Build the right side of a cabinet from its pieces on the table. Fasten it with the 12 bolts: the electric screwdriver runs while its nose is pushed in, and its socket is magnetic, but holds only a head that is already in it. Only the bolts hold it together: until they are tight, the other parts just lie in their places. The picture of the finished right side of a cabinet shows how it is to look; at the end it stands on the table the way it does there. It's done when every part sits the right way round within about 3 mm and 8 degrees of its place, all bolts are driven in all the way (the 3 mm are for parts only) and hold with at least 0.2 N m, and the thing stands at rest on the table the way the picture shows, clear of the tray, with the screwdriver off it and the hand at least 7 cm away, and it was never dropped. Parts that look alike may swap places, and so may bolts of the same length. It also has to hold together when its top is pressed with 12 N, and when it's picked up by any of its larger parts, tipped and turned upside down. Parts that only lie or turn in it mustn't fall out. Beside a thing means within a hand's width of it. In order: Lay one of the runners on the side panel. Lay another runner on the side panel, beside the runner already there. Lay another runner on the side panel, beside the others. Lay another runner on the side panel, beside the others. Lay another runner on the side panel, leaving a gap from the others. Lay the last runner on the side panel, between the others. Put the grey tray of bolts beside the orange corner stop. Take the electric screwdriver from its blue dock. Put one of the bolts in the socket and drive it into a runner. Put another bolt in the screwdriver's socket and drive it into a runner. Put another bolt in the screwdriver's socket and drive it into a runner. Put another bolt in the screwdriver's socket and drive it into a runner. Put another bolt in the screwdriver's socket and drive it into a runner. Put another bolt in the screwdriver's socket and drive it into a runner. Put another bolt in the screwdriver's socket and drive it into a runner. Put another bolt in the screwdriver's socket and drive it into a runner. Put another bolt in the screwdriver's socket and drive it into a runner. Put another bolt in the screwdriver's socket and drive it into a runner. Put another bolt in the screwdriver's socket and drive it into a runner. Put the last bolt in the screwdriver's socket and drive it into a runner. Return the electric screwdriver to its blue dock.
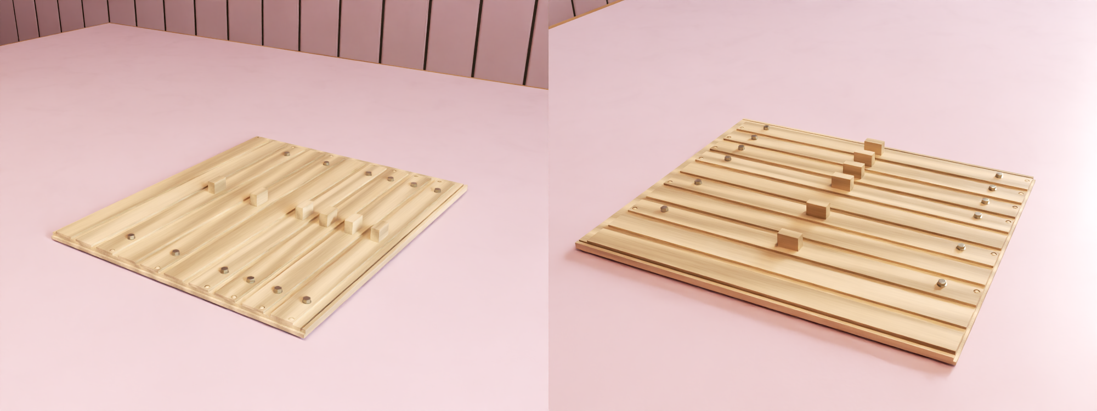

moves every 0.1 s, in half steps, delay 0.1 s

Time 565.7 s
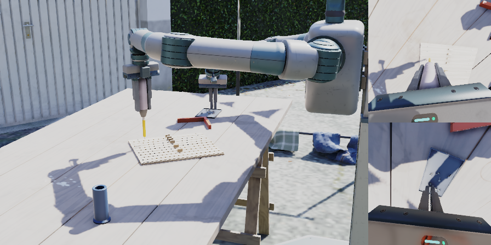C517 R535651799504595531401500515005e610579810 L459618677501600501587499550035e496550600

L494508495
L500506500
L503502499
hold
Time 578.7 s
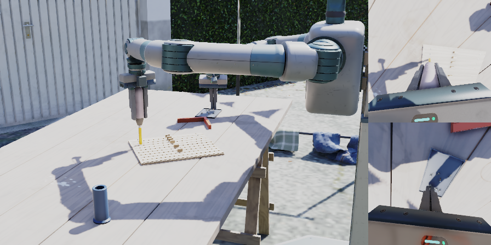C517 R535650799504595531401499515002e610578811 L456626678500600501586499552035e496555603

hold
hold
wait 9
R501490498 L501504498
R502482496 L501500498499500502500
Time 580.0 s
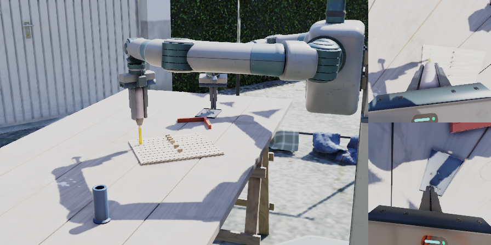C517 R535650799504595531401500515002e610577811 L456626678500600501586499551035e496554603

R503472486493498496500 L506498501496500507500
R503470470481494493500 L513498504493500514500
R505474445462490486500 L524500510487500527500
R508484421446486482500 L533502514483500534500
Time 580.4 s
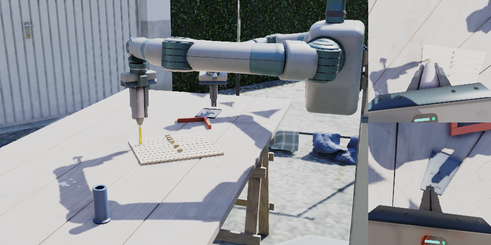C517 R535646797505596528401502514002e610576811 L457626679497600499586503551035e496553603

R510490402432484480500 L539506517478502540500
R513494393423482480500 L538508519478502540500
R512492385419482482500 L536510518479500539500
R512490385418482486500 L532510516483500534500
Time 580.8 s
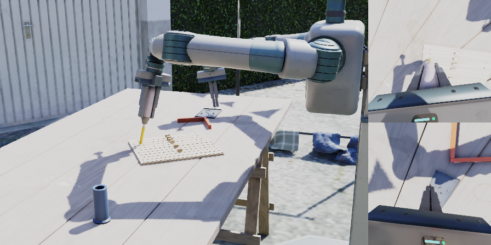C517 R537644783516599494401516501002e608577810 L462626682475596486583528549035e496549609

R512488385416482490500 L526502511488500525500
R511486387417484492500 L522490509493500514500
R510484389415486496500 L528476512498500504500
R510482394416490498500 L542464519501500498500
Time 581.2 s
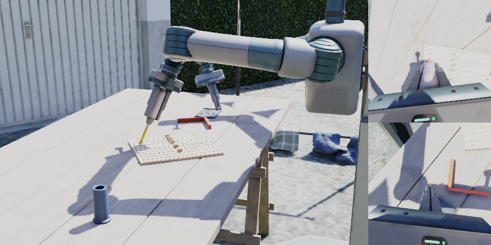C517 R539643764526583451404520482002e606585807 L467628684460589478576546545035e498547617

R511482396417492501500 L566458533504500491500
R512482399421494501500 L586458547506500487500
R513484402434496503500e496570471 L605460559511500483500e514482540
R517486408450498502500 L612462562511500483500
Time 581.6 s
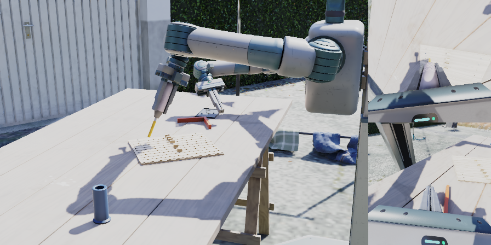C517 R541640746531551420405508469002e605598803 L476622690463591479578542546035e499544620

R517490421470500501500 L617460560512500481500
R518494433485500499500 L622458560510500480500
R514496453 L624458561511500479500
R512498468 L626460565511500479500
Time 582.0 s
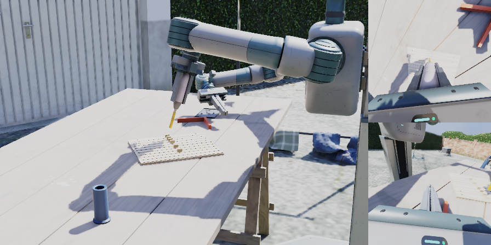C517 R543639733531532411406500467002e606605800 L495616700472595485582532548035e501541627

R507498481 L626460565511500479500
L626458565512500481500
L623458563512500481500
L623458563512500481500
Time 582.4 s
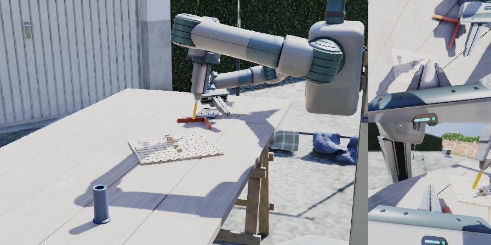C517 R545639729531531410406500467002e607606800 L516609712484598491585519550035e505539636

L621460562511500479500
L616464558510500480500
L597474548508500484500
L573484534508500488500
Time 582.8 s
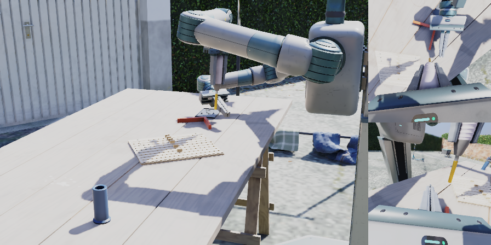C517 R545639729531531410406500467002e607606800 L536603723495600497586506551035e509538646

L544496520
L521502508
L506504501
L502502496
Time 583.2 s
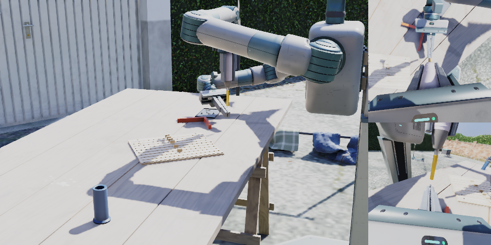C517 R545639729531531410406500467002e607606800 L545602728500600501586500551035e511539650

L500500496
R502498496
hold
hold
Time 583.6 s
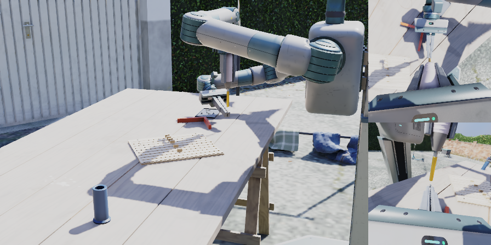C517 R545639728531531410406500467002e607606800 L545603728500600501586500551035e511539650

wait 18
R501498498 L501498498
R500498500 L504504497
R501500503 L504512497
R501498503 L504518497
R501498503 L501518498
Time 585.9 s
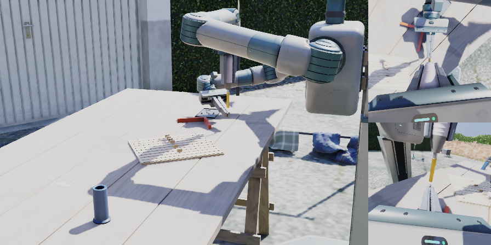C517 R545639729531531410406500467002e607606800 L545605728500600501586500551035e511540650

L501514498
L501508498
L501504498
L501502498
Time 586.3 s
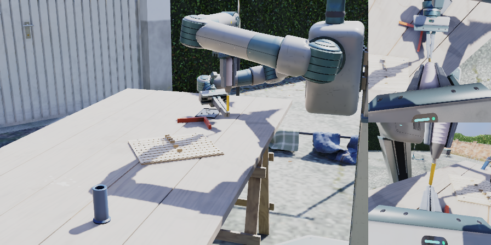C517 R545639729531531410406500467002e607606800 L545607728500600501586500551035e511542651

R502496496
R503496495
R504494493 L502500496
R504494493
R504494493
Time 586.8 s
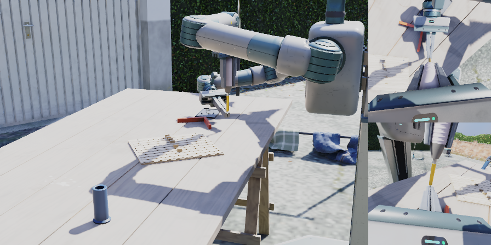C517 R545639729531532410406500467002e607606800 L545608729500600500586500551035e511542651

R503494495500500500500
R502494496505500503500
R500496500513500506500
R499496502519500507500
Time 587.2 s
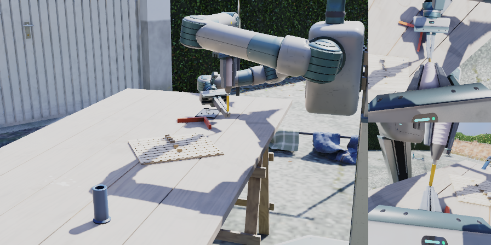C517 R545639728531532411406500467002e608606801 L545608728500600500586500551035e511542651

R498494504522500509500
R498494504521500506500
R498494504519500507500
R501494503513500504500
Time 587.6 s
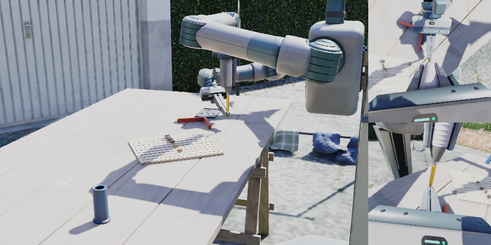C517 R545639729529545415406500467001e608602803 L545608728500600501586500551035e511542651

hold
R500496500
R500496500500500500500
hold
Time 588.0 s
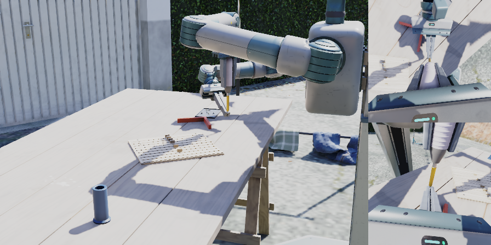C517 R545639730528551418406500467001e608600804 L545608729500600501586499551035e510542650

R501496498
hold
hold
hold
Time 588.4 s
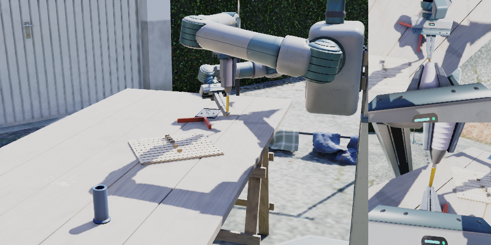C517 R545639730528551418406500467001e608600804 L545608729500600501586499551035e510542650

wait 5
L502494496
R502498496 L500490496
hold
hold
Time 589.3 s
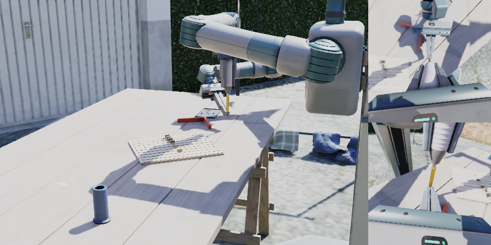C517 R545639730528550418406500467001e608600804 L545608728500600501586500551035e510542650

L502492496
L502492496
hold
hold
hold
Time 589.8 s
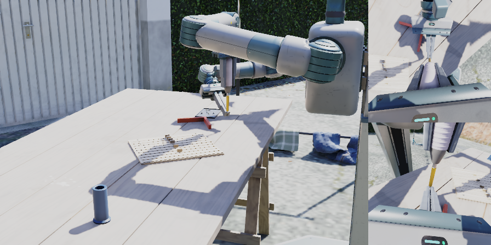C517 R545639729528550418406500467001e608600804 L545608728500600501586499551035e510542650

hold
hold
hold
hold
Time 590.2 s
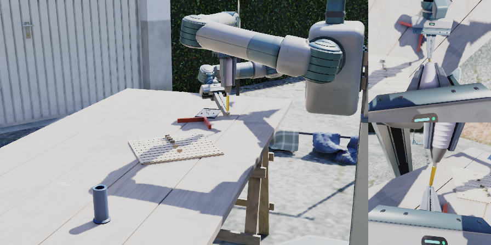C517 R545639730528550418406500467001e608600804 L545607728500600501586500551035e511542650

hold
hold
hold
hold
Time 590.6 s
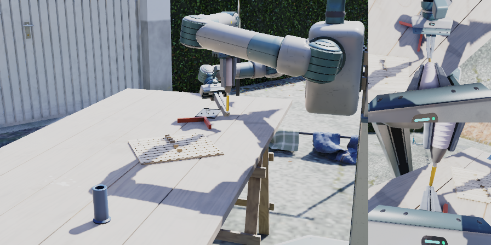C517 R545639730528550418406500467001e608600804 L545607728500600501586500551035e511542651

hold
hold
hold
L502496496500494500500
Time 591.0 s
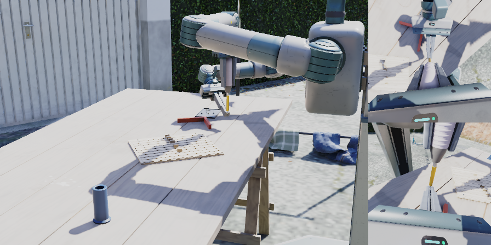C517 R545639730528550418406500467001e608600804 L545607728500600501586500551035e511542651

L502498496500464500500
L502500496500428500500
L502500496500400500500
L504500497500402500500
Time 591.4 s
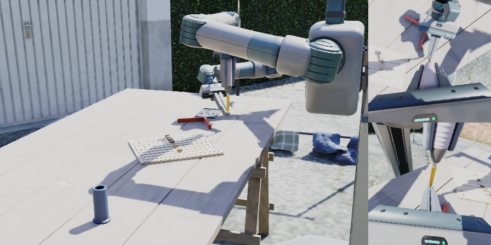C517 R545639730528550418406500467002e608600804 L545608728500600501571500570035e511541650

L503498499500462500500
L501498498500532500500
L501498498500586500500
L502498496500606500500
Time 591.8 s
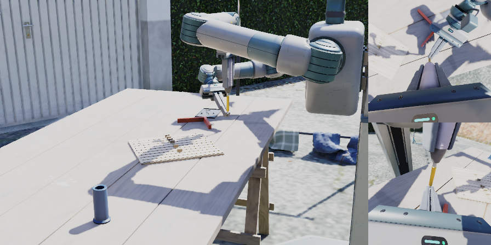C517 R545639730528551419406500467002e608600804 L545608728500600500559500581035e511540651

L502498496500612500500
L502498496500614500500
L502498496500614500500
L501498498501604498500
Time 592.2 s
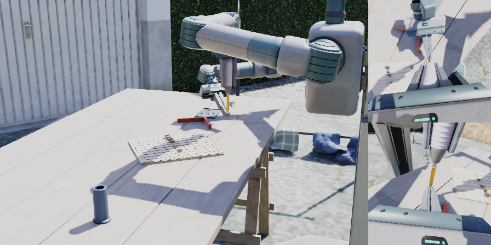C517 R545639729528551419406500467002e608600804 L545608728500600500596500528035e511543651

L502498496501556498500
L502498496500504500500
L502496496500480500500
L501496498
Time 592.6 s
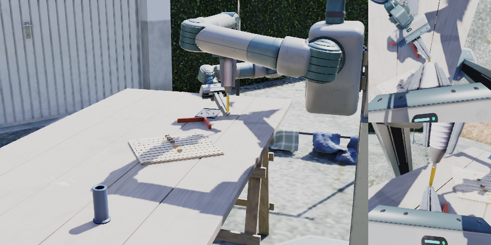C517 R545639730528551418406500467002e608600804 L545608728500600500600500500035e510545651

R501496498 L501496498500494500500
hold
hold
hold
hold
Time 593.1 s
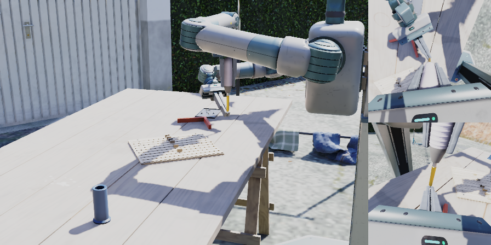C517 R545639730528550418406500467002e608600804 L545608728500600500600500504035e510544651

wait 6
L502496496500512500500
R501498498504500502500 L501498498500550500500
L501498498500566500500
R501496498504500500500 L501498498500518500500
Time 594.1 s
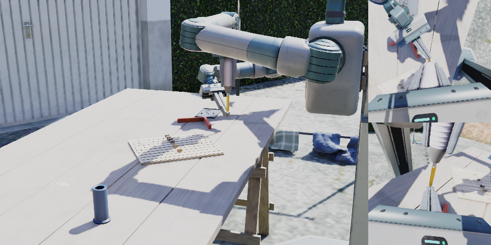C517 R545639730528551419406500467002e608600804 L545608728500600500599500490035e510545651

R501496498 L502496496502446501500
L502496496502390501500
L502498496502370501500e502478496
L502498496500364500500
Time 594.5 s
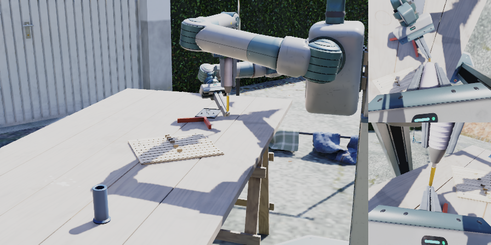C517 R545639730528552420406500467002e608600804 L545608728500600501598500518035e510544651

L502498496500364500500
L501498498500362500500
L501498498500390500500
L503496499500470500500
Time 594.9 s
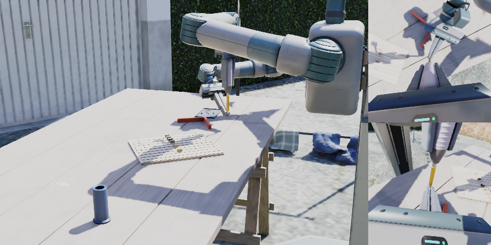C517 R545639730528552420406500467002e608599804 L545608728500600501556499583035e511540650

L502496496500554500500
L502498496500612500500
L502498496500632500500
L502498496500636500500
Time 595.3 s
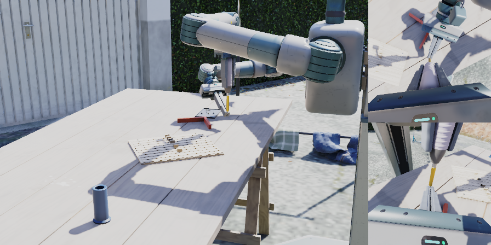C517 R545639730528552420406500467002e608599804 L545608728500600500576500565035e511540651

L502496496500622500500
L501494498500582500500
L502494496500542500500
hold
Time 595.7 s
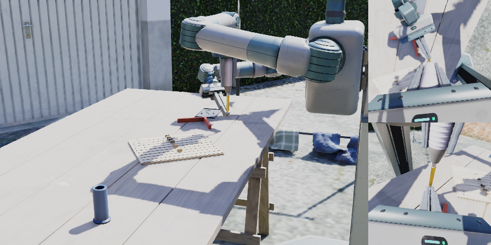C517 R544639730528552420406500467002e608599804 L545608728500600500600500507035e510544651

L502496496
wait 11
L502494496
L502490496
L502484496
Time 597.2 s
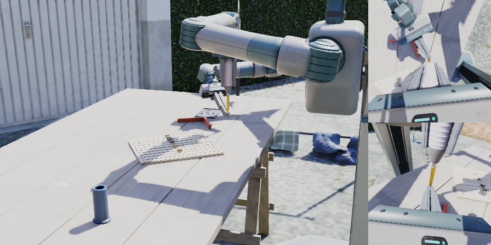C517 R545639730528552420406500467002e608599804 L545608728500600500600500504035e510544651

R502498496496500500500 L500480496
R502498496492500498500 L500476496
R503498495487500496500 L500478496
R501496494481500493500 L501480498
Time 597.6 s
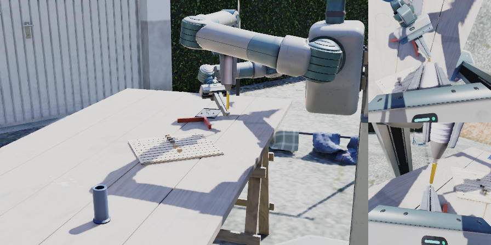C517 R545639730529550418406500467002e608600803 L545605728500600500600500504035e510543651

R504500493477500493500 L501484498
R503500495475500492500
R503500495479502494500
R501498494485500495500
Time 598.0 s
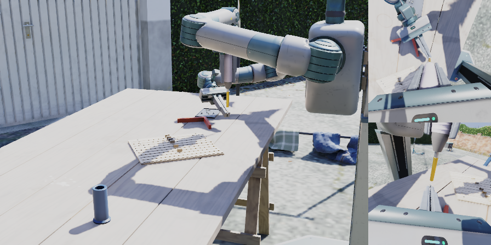C517 R545639729531537412406500467002e608604801 L545603728500600500600500504035e511541651

R501498494490500497500
hold
hold
hold
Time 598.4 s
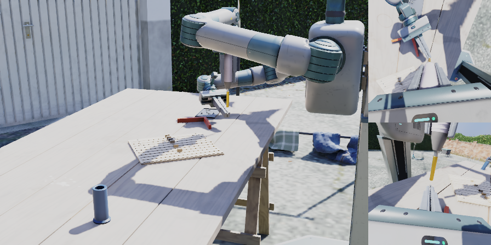C517 R545639728531531410406500467002e607607800 L545603728500600500600500504035e511541651

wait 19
R503496499 L502504496
R502496501 L501512498
R501496503 L501518498
L501518498
